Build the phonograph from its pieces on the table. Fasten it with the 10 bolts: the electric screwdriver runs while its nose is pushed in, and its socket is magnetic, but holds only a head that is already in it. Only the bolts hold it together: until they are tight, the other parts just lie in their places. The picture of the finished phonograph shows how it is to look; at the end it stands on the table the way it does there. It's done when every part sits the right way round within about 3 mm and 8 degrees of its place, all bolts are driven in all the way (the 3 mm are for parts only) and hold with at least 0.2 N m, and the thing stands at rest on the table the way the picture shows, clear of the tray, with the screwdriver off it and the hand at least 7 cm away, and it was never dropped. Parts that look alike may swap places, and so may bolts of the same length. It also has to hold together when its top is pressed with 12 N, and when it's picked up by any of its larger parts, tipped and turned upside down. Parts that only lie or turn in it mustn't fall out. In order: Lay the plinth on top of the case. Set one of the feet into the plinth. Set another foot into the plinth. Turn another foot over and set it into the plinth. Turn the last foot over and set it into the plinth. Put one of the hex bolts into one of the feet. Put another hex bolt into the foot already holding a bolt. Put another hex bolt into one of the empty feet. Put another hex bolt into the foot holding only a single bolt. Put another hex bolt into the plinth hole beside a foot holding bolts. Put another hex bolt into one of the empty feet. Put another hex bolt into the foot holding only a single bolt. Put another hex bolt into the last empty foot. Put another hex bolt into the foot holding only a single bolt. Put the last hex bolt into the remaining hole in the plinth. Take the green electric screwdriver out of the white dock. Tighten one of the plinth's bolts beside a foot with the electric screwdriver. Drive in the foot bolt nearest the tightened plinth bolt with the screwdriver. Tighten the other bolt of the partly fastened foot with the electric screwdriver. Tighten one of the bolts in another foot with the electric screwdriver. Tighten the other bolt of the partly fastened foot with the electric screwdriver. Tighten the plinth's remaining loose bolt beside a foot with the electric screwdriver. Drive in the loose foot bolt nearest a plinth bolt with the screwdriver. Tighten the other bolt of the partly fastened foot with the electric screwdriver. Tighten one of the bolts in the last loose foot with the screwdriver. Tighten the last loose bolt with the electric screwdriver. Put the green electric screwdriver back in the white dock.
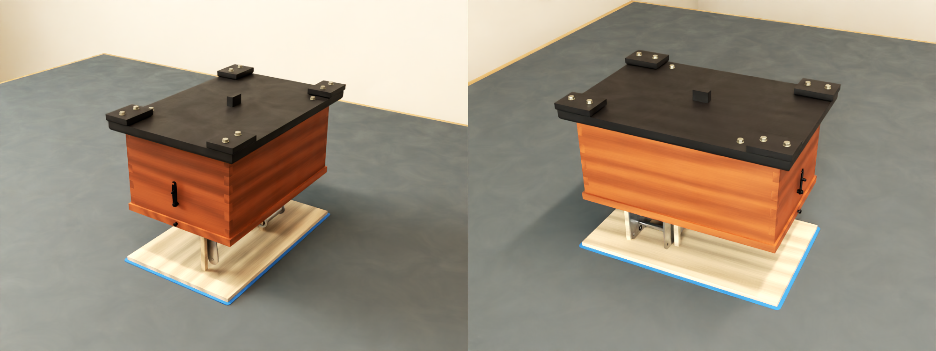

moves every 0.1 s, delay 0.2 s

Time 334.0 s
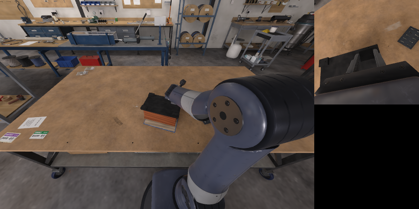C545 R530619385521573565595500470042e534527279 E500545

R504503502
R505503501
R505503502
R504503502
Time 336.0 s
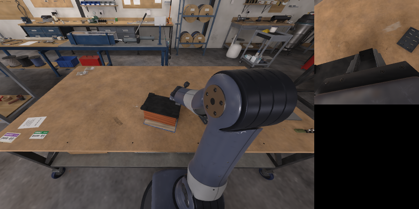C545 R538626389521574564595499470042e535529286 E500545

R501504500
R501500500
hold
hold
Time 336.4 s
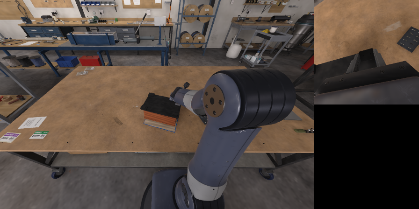C545 R538626390520574565595500470042e535529287 E500545

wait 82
R500500500500500500514
R500500500500500500509
hold
hold
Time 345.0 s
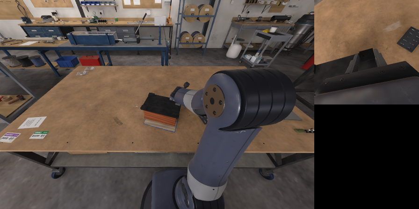C545 R538626389521574564595500470049e535529287 E500545

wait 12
R501497499
R501494498
R501489497501501501500
R501486497501503502500
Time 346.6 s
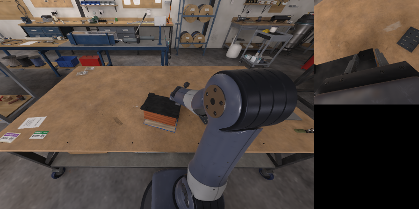C545 R538625389521574564595500470051e535529286 E500545

R503484497501506505500
R506484498502509508500
R510487498503514512500
R513492499503519516461
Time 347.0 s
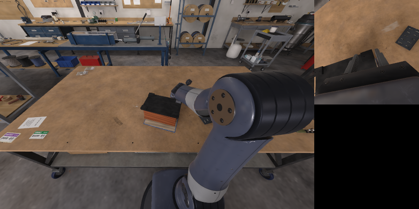C545 R538619388521574564593505464051e536528282 E500545

R515494500504521518500
R515496500504522519500
R515497499504523520500
R515498499504524520500
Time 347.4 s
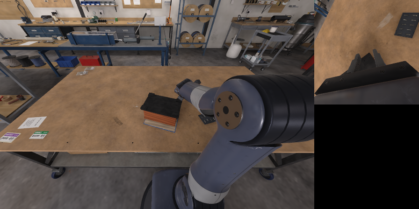C545 R544616388520576562575529440035e537527279 E500545

R514499499504523519500
R514499499503524519500
R514500499503524520500
R514501499503523519500
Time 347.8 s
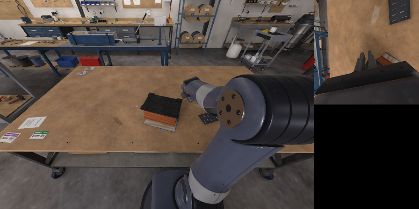C545 R550615388518578559537550422012e538527279 E500545

R515502499503523519500
R514502499503523519500
R513503499503523519500
R512503498503523519500
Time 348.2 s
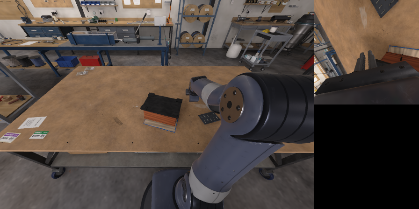C545 R556616388515581556491558419012e540528280 E500545

R512504498503524519500
R511504498502524519500
R512504498502524519500
R512504498502523519500
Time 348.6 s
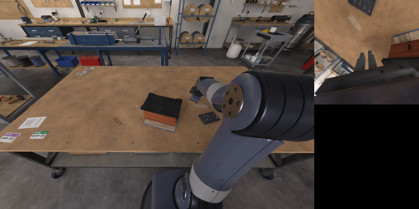C545 R561618387511583555447552433012e541528282 E500545

R512505498501524520500
R512506499501524519500
R511507499501523519500
R511508498501523519500
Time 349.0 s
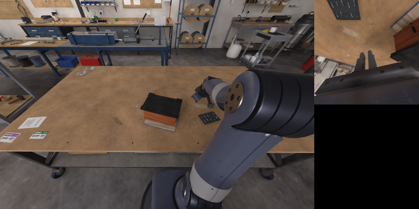C545 R566620387506584553414531460012e543529284 E500545

R512508497501524519500
R511508497500523519500
R511509498500523519500
R511509498500524519500
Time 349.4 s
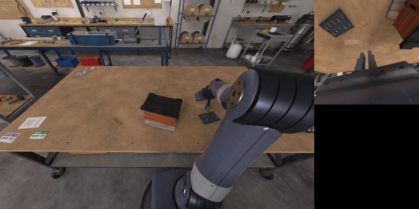C545 R572623386500585553400503495012e546529287 E500545

R510510497500524519500
R510511497499523519500
R511511497499524519500
R511510496499523519500
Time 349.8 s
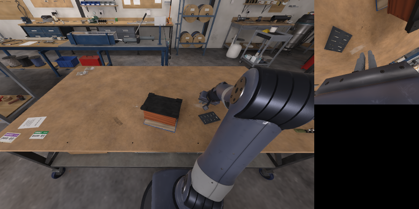C545 R578627382496584553409475533012e550529288 E500545

R512511496499524519500
R512511496499524519500
R511511496499524520500
R511511495498523519500
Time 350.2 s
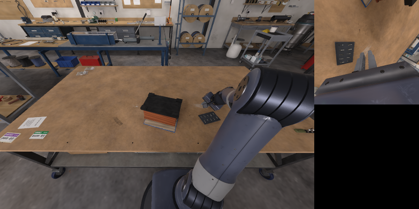C545 R583632381490583555438452562012e554531291 E500545

R511513495498523519500
R512514495498523520500
R512514495498523519500
R512513495498523519500
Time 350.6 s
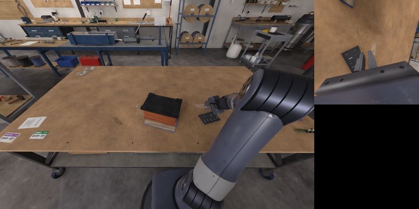C545 R588637379486581557480441578012e559533293 E500545

R511514494498523520500
R511514493498523520500
R511515492497524520500
R512515492497523519500
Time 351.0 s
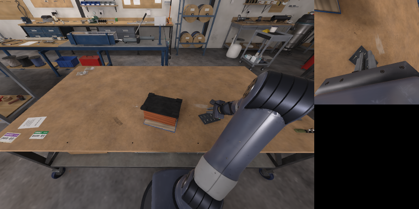C545 R593644377482578560527445579012e565536296 E500545

R512515493497523519500
R511516492497523520500
R510516491498523520500
R510517490498523520500
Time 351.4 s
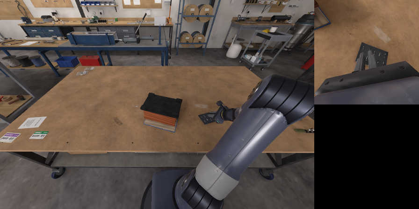C545 R598650374481575564567462564012e572540298 E500545

R509518490497521518500
R508518491498518516500
R507516493499514512500
R505514495499510509500
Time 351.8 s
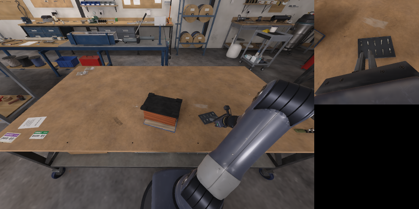C545 R602658370481571567592488538012e579544299 E500545

R502509497499506505500
R501506498
R500503499
R500501500500500500500
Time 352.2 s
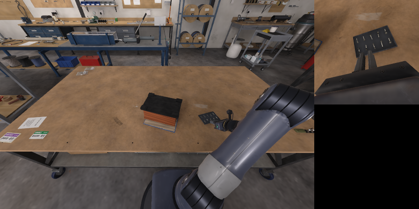C545 R604664368482570569597500525012e584548301 E500545

hold
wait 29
R498501503
R497503507
R495506512
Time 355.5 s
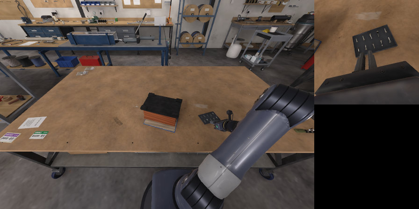C545 R605664368482570569597500525012e584549301 E500545

R494507516
R495506514
R497504509
R499501504
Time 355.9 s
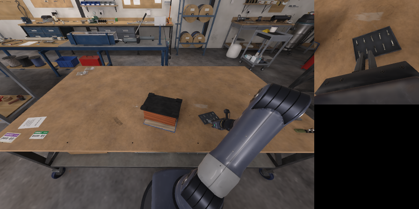C545 R603667373482570569597500525012e584551305 E500545

hold
R499499500
hold
hold
hold
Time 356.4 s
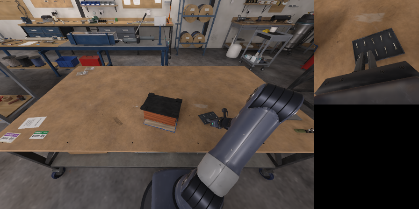C545 R602668376482570569597500525012e584552307 E500545

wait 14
R500501499
R501502500
R501503500
R500503500
R500503499
